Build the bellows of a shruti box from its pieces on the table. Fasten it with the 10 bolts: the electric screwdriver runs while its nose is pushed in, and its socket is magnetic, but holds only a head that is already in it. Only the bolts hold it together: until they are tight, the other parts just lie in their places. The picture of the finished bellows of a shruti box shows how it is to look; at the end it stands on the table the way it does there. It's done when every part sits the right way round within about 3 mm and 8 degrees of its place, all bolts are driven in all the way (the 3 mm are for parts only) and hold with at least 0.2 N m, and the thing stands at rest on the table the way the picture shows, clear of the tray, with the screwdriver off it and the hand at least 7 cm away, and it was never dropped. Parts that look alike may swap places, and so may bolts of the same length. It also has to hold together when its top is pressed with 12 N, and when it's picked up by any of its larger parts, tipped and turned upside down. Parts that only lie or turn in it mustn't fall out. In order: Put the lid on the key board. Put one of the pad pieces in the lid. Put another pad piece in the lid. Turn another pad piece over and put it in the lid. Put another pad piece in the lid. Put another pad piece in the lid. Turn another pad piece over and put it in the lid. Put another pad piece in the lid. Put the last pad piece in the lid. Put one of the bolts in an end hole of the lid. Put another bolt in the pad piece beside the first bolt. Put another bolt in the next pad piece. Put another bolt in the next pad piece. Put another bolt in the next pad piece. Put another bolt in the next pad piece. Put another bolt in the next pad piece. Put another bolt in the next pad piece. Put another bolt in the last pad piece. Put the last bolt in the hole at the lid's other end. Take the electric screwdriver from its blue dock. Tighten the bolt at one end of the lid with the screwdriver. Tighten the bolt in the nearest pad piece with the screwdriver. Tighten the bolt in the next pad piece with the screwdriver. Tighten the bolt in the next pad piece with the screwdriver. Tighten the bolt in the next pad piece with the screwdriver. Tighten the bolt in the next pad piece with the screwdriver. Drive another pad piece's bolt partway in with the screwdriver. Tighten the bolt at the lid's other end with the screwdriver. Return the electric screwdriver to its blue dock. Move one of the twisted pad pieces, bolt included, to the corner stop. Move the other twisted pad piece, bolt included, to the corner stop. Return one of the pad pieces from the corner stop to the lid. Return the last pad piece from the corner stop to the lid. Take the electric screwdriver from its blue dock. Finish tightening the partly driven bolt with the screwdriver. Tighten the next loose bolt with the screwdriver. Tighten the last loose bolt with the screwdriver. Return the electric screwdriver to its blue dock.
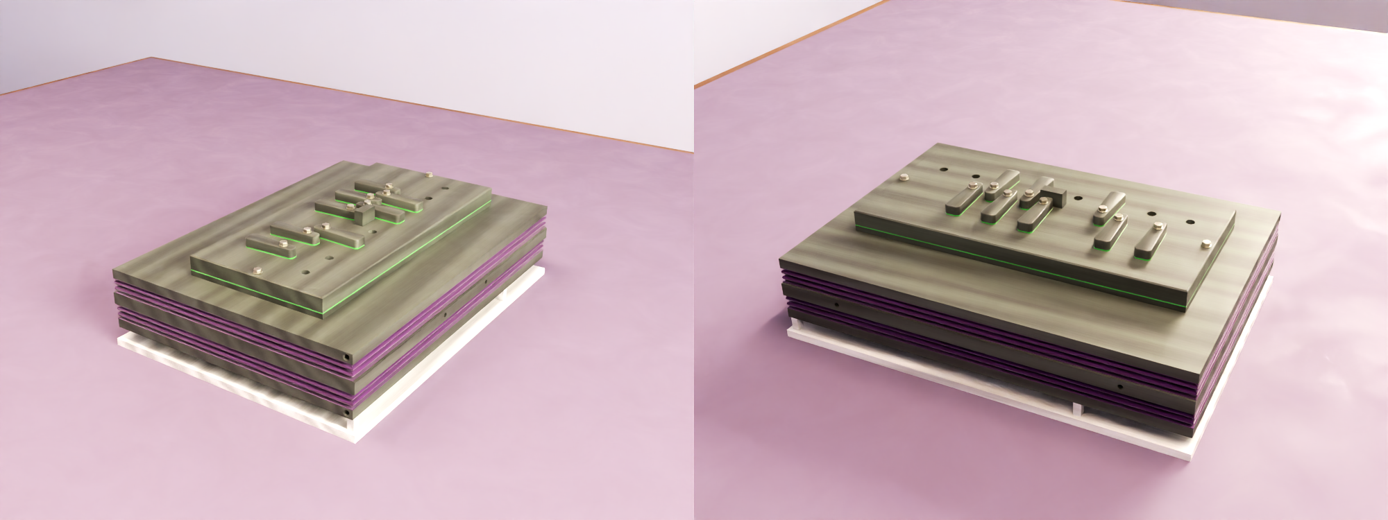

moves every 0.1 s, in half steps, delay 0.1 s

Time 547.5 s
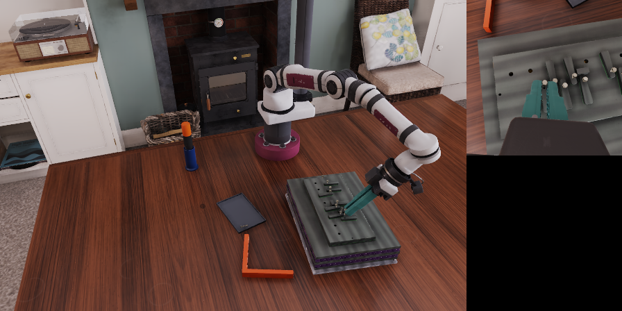C536 R566685429443582506514503599006

hold
hold
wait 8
R500502500
R500504500
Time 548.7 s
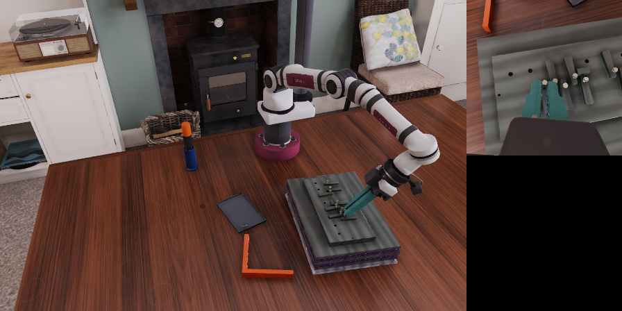C536 R566685429443582506514503599006

R502506500
R502506500
R502506500
R500508500
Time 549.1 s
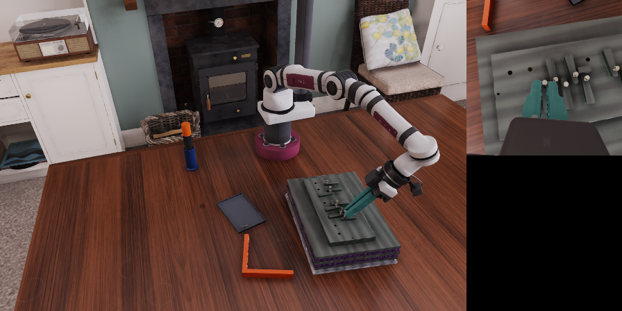C536 R566687429443582506514502599006

R500508500
R500506500
R500506500
R500508500
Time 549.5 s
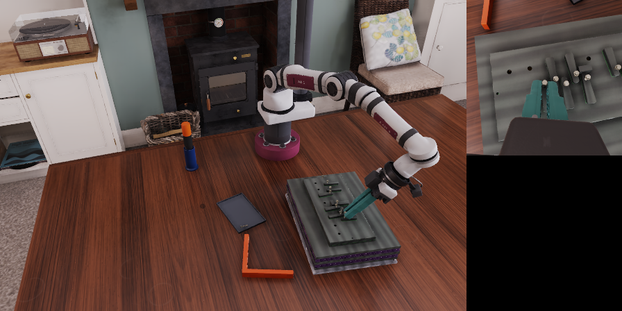C536 R566687429442582506514503599006

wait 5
R500506500
R500504500
R500502500
R500498502
hold
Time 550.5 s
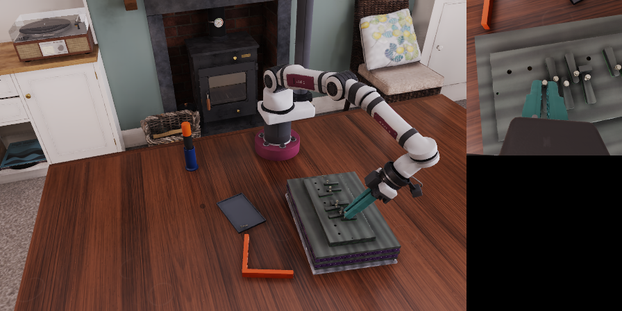C536 R566687430443582506514503599006

hold
R500502502
R502504500
R502506498
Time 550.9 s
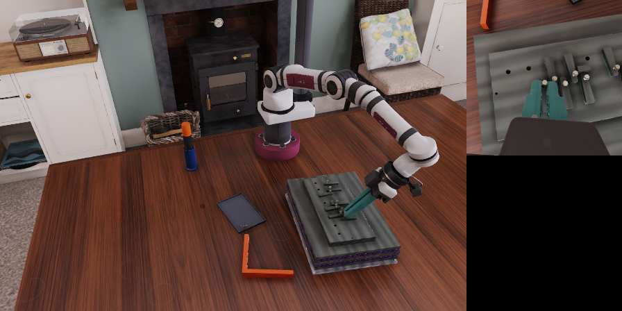C536 R567687430443582506514503599006

hold
hold
hold
hold
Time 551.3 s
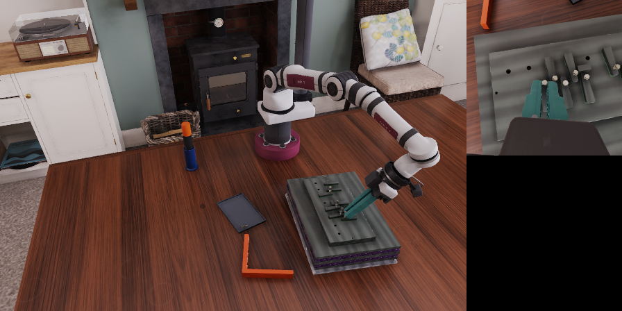C536 R567687430443582506514503599006

hold
hold
hold
hold
R500504498
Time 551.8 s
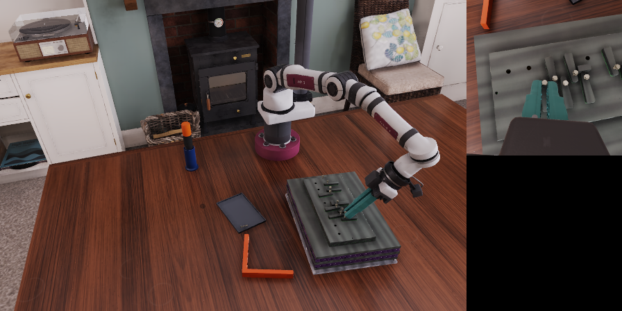C536 R567687430443582506514503599006

R500502498
R500498498
hold
hold
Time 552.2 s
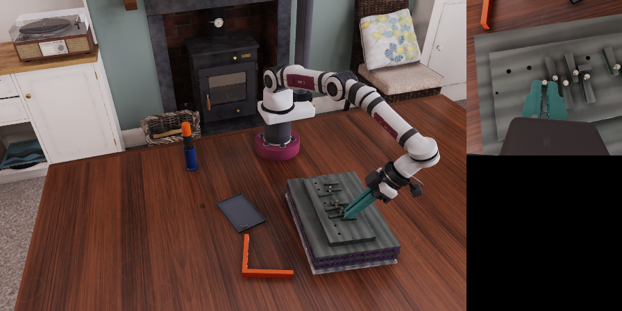C536 R567687429443582506514502599006

R500502498
hold
R498504500
hold
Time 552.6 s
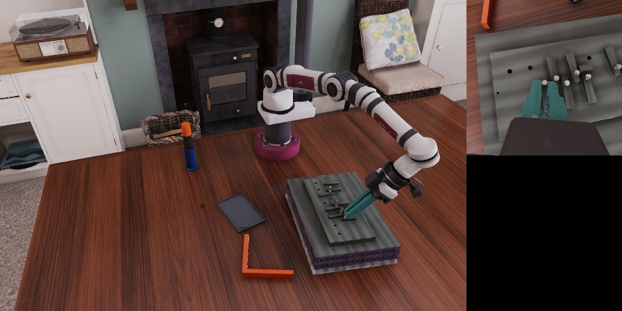C536 R567688429443582506514502599006

hold
hold
hold
hold
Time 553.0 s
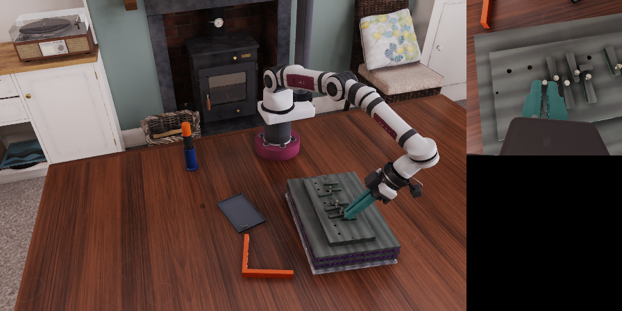C536 R566688429443582506514502599006

hold
hold
R500502500
R500504500
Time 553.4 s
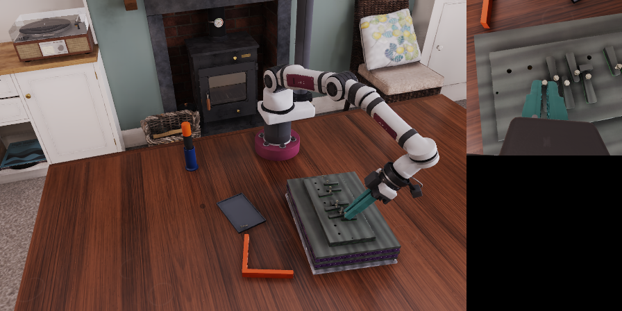C536 R566688429443582506514502599006

R500504498
R500504498
R500504500
hold
